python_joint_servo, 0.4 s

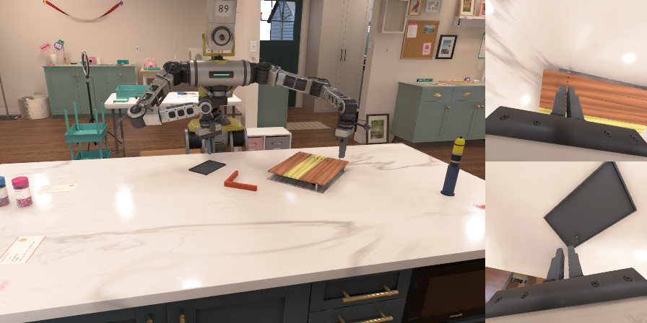R joints 49 37 -75 129 -120 94 65, 276 -77 56, -4 12 -99, 34 -93 -12, 9. L joints 68 58 -71 64 -100 85 -132, 500 457 81, -1 -1 -100, 68 -73 0, 5. Torso joints 386. Base. Camera 1789 -300 559, -91 22 -34, 23 97 2
right.servo_j([0.854, 0.640, -1.311, 2.252, -2.086, 1.646, 1.134])
right.gripper.move(0.009)
left.servo_j([1.181, 1.010, -1.238, 1.124, -1.745, 1.489, -2.303])
left.gripper.move(0.005)
torso.move(0.386)
base.move(0.000, 0.000, 0.000)

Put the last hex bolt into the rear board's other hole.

right.servo_j([0.813, 0.642, -1.376, 2.246, -2.210, 1.707, 1.288])
right.gripper.move(0.010)
left.servo_j([1.178, 0.983, -1.241, 1.056, -1.754, 1.467, -2.338])
left.gripper.move(0.000)
